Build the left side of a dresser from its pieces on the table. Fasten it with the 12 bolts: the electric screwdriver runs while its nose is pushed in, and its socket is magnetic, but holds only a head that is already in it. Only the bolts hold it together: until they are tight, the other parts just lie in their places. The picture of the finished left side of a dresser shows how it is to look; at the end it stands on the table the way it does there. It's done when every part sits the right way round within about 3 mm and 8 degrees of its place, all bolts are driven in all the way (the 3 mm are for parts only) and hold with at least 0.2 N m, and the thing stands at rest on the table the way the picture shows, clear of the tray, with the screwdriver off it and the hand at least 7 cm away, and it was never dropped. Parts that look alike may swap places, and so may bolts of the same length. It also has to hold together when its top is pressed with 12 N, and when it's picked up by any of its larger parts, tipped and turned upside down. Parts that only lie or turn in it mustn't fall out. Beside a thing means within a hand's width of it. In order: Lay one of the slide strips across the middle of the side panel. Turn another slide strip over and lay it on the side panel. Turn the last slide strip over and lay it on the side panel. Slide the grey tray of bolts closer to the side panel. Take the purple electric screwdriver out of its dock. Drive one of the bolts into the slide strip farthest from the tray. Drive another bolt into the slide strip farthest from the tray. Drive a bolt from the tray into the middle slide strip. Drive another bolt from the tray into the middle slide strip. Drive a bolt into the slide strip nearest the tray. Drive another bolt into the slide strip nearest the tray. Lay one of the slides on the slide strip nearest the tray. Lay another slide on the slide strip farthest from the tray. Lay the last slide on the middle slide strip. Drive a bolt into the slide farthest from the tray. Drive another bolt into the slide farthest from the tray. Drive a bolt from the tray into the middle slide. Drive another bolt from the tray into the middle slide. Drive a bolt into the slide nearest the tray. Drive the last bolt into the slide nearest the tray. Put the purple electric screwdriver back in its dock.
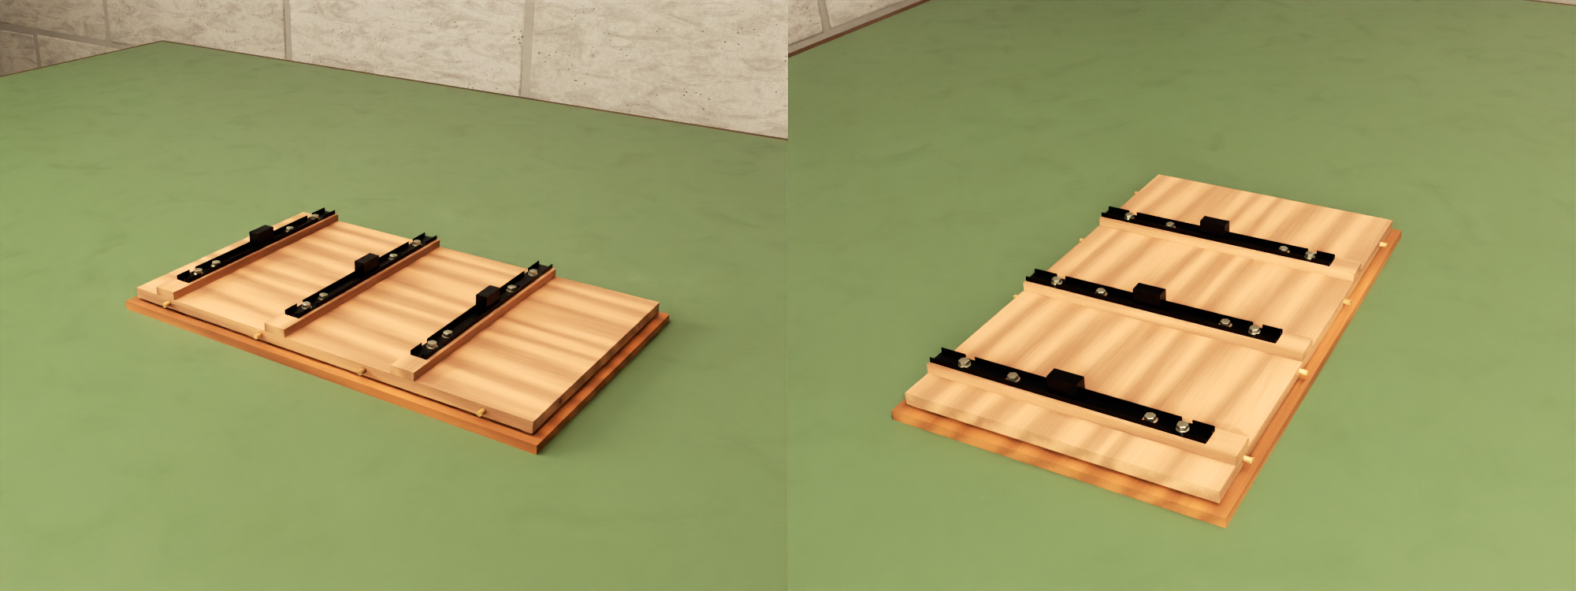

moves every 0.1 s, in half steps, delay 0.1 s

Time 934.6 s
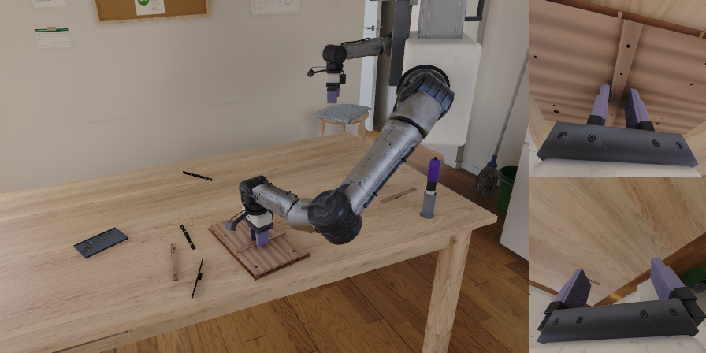C526 R563621671498600499526501597094e636573707 L486693520507600499447504585027e532632456

L500484500
L500468500
L500454500
L501440498e488474486
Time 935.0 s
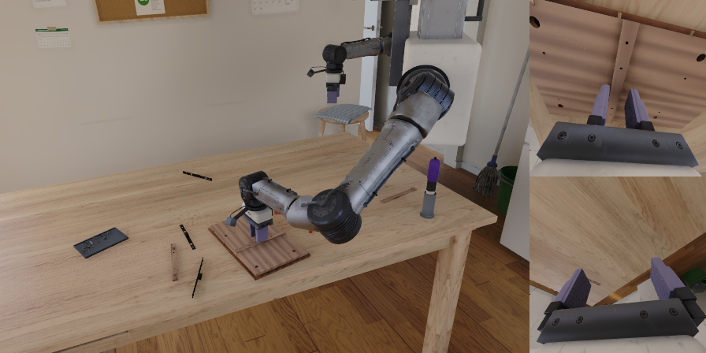C526 R563621671498600499526501597094e636573707 L486686520506600499447504585027e532630455

L501430498
L499424502
L499430504
L499448504
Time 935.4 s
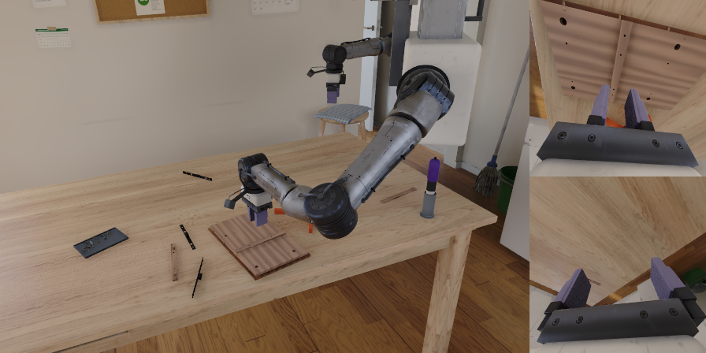C526 R563621671498600499526501597094e636573707 L487671520506600499447504585027e529624452

L500468500
L500486497
hold
hold
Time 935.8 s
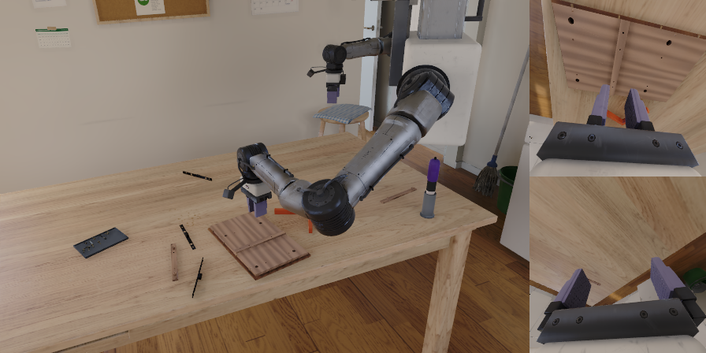C526 R563621671498600499526501597094e636573707 L486667520507600499447504585027e528622452

L500500500
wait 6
B499502496
B496506485
B492511469
B488517454
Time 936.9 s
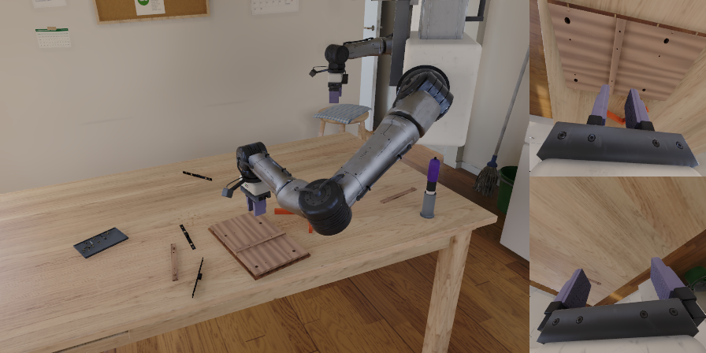C526 R570621671498600499530501595094e643573704 L486667523507600499451504587027e524622453

B483522442
B480524434
B478524430
B477522430
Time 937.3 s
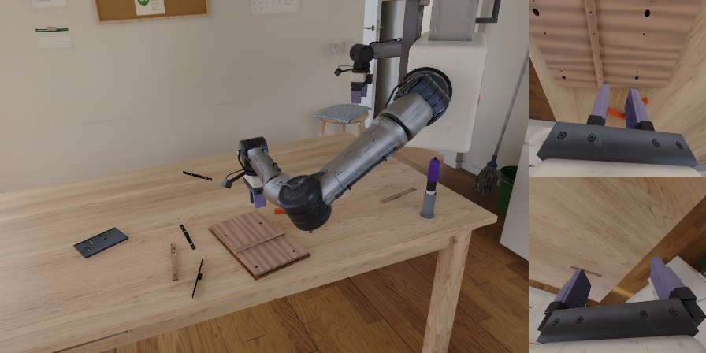C526 R597621666498600499548502588094e676574684 L487667537506600498468504595027e512622461

B477520435
B479516444
B484512456
B490507471
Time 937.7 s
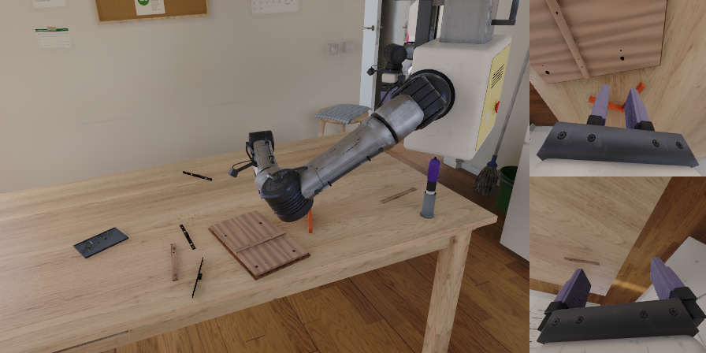C526 R624621658498600500562502579094e704574662 L493667549506600497485504599027e504622470

B495502487
hold
hold
hold
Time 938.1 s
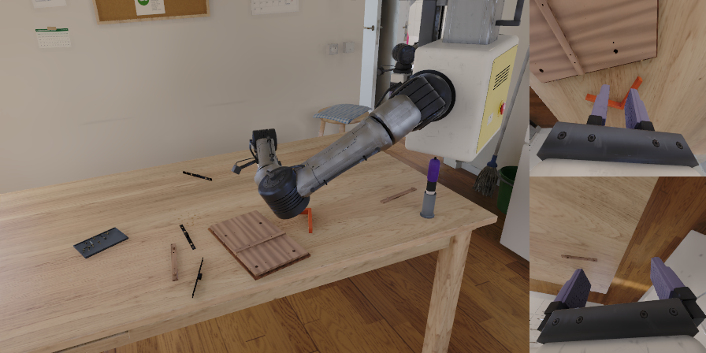C526 R627621657498600500564501577094e708573659 L494667551506600497487504599027e503622472

hold
hold
hold
hold
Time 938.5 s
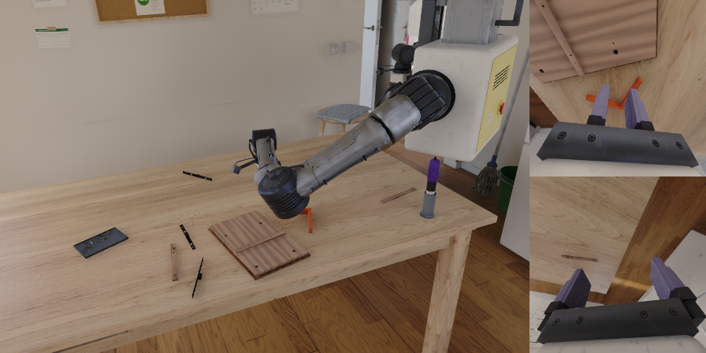C526 R627621657498600500564501577094e708573659 L494667551506600497487504599027e503622472

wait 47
R497500500500498500460
R490498503500494500460
R479496507500488500460
R470496512500480500500e466464517
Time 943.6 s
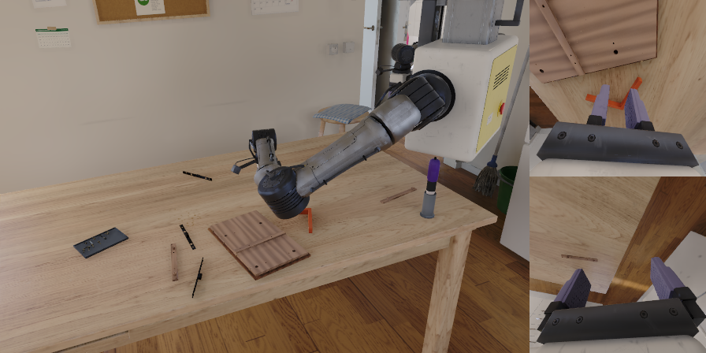C526 R626621657498600500561501579091e705570661 L494667551506600497487504599027e503622472

R461498511500472500460
R451502505500466500500e447462522
R445508495500464500500e440468525
R445514485500462500500e438482525
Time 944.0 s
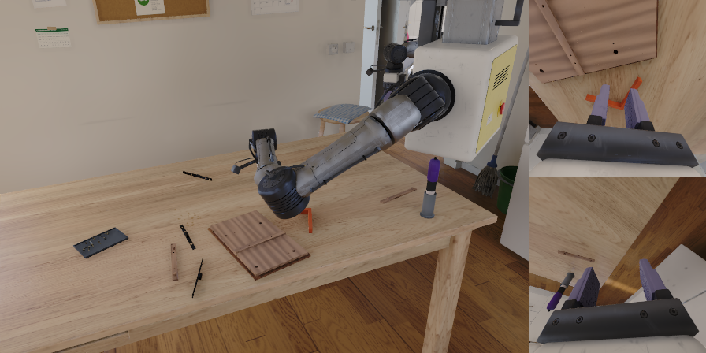C526 R617621659499600499543501590055e694562665 L494667551506600497487504599027e503623472

R450524474500462500500e440494525
R455538460499464502500e440508522
R459548448499466502500e440518522
R464554439502466501500
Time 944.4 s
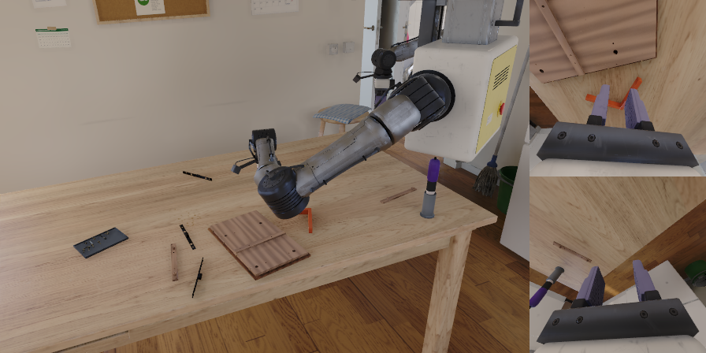C526 R606627653499600498516502599046e680562670 L494667551506600497487504599027e503622472

R470558431502466501500
R476562426500468500500
R482564422499472502500e425530512
R486564421499474502500e427544509 Le500502500
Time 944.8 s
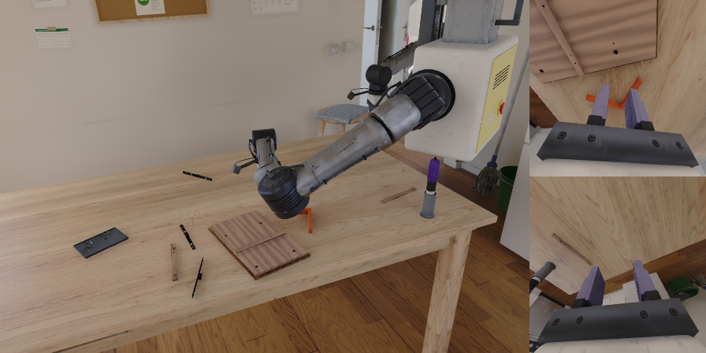C526 R600640638499600499492501600046e664566674 L494667551506600497487504599027e504622472

R493564418500476500500
R500566419500478500500
R503562421499478502500
R506562421498478499500
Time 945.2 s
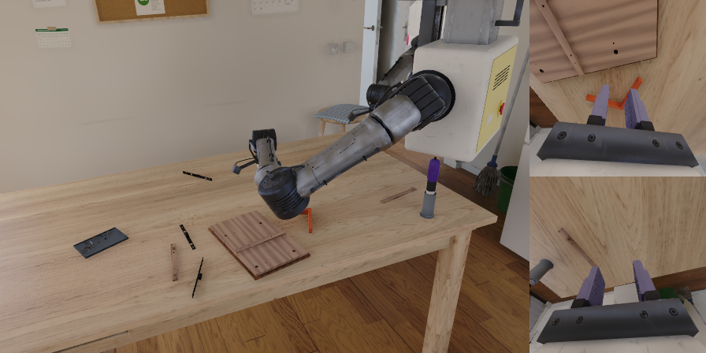C526 R599654621499600499474501597046e647576674 L494667551506600497487504599027e503623472

R509562421500480500500
R511564420500482500500
R514564420500482500500
R515562423500482500500
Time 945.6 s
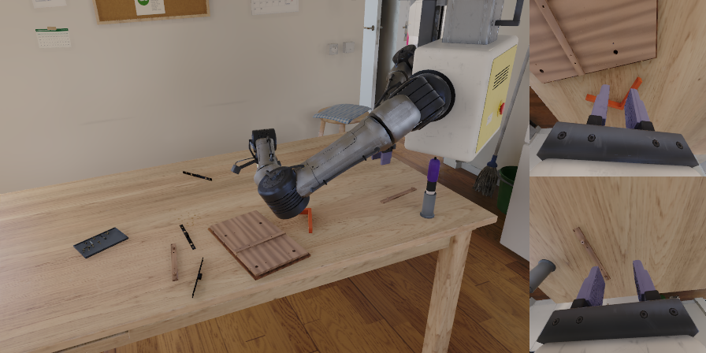C526 R601668604500600499460501592046e630591670 L494667551506600497487504599027e503623472

R514560430499484502500e440570463
R511554440499486502500
R507542455500490500500
R506528469500492500500
